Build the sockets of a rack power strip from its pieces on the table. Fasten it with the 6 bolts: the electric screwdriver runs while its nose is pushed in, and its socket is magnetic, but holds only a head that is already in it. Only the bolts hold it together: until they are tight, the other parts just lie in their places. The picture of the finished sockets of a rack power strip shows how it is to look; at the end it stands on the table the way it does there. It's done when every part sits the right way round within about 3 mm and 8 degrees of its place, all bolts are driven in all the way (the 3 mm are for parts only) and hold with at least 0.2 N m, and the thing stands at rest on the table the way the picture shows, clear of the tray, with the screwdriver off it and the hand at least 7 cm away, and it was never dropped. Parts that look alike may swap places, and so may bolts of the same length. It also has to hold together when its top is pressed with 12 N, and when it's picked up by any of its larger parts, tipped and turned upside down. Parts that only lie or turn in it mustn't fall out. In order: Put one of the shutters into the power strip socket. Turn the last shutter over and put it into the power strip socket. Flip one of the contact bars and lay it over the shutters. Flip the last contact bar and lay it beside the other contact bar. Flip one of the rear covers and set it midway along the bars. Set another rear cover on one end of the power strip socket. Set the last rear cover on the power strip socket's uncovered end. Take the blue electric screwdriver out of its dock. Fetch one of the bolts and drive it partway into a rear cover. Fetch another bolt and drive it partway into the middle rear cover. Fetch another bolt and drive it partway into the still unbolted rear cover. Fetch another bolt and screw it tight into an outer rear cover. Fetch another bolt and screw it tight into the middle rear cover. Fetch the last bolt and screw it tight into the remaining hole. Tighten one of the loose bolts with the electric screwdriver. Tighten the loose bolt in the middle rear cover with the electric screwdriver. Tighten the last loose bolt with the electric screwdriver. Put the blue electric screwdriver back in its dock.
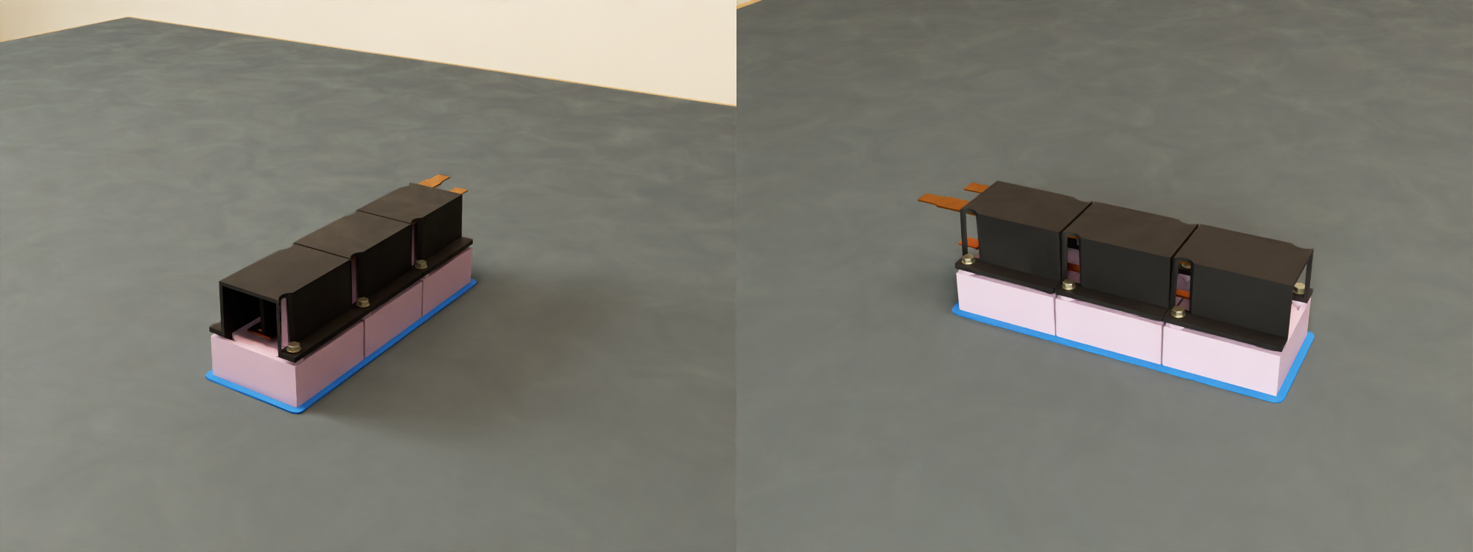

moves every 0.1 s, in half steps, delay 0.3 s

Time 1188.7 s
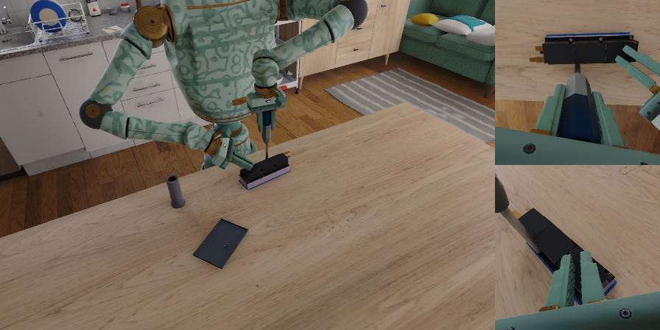C539 R494671462582557494493500400009e381615460 L508645477500600500404501472029e570563500

hold
hold
hold
hold
hold
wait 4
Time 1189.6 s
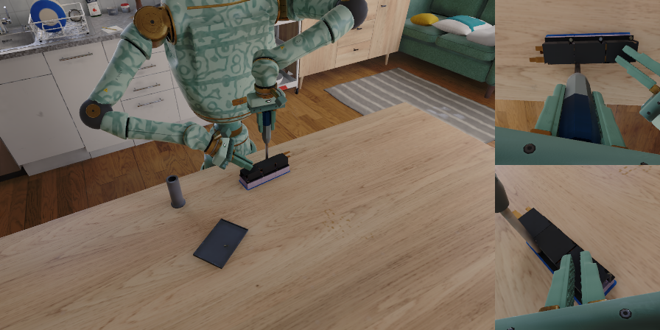C539 R494671462582557494493500400009e381615460 L508645477500600500404501472029e570563500

hold
hold
hold
hold
hold
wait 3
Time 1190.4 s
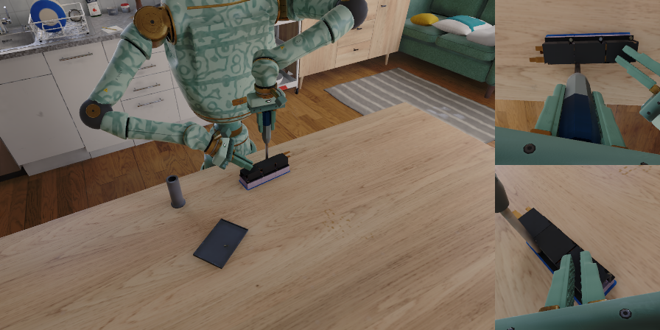C539 R494671462582557494493500400009e381615460 L508645477500600500404501472029e570563500

hold
hold
hold
hold
hold
hold
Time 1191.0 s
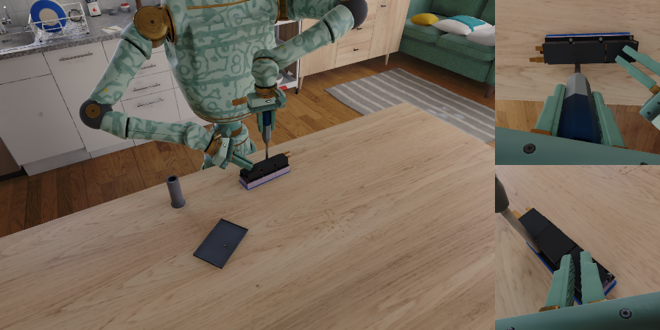C539 R494671462582557494493500400009e381615460 L508645477500600500404501472029e570563500

hold
hold
hold
hold
hold
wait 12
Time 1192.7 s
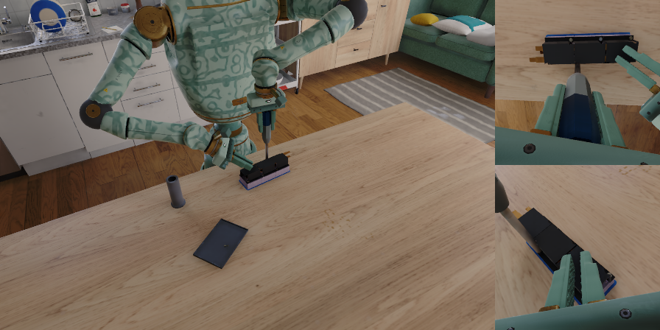C539 R494671462582557494493500400009e381615460 L508645477500600500404501472029e570563500

hold
hold
hold
hold
hold
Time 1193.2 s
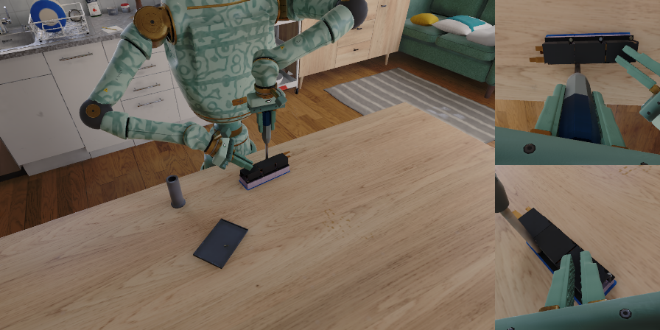C539 R494671462582557494493500400009e381615460 L508645477500600500404501472029e570563500

hold
hold
hold
hold
hold
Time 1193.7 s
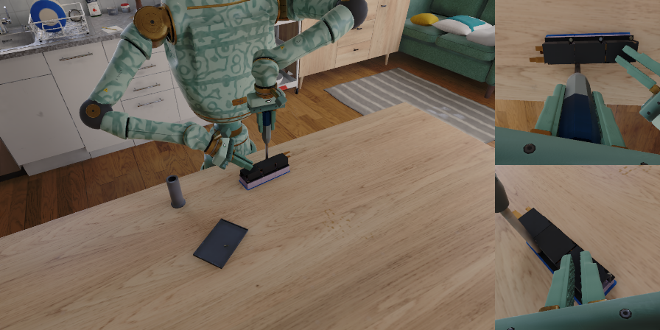C539 R494671462582557494493500400009e381615460 L508645477500600500404501472029e570563500

hold
hold
hold
hold
hold
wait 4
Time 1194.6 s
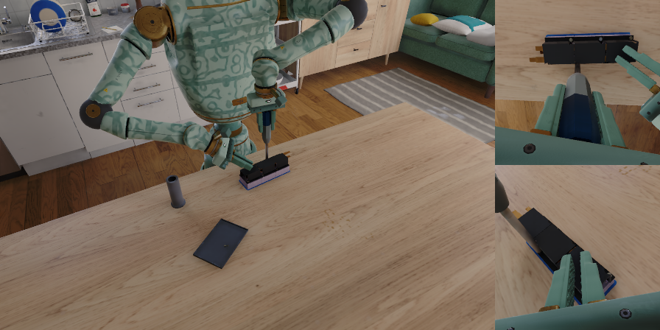C539 R494671462582557494493500400009e381615460 L508645477500600500404501472029e570563500

hold
hold
hold
hold
hold
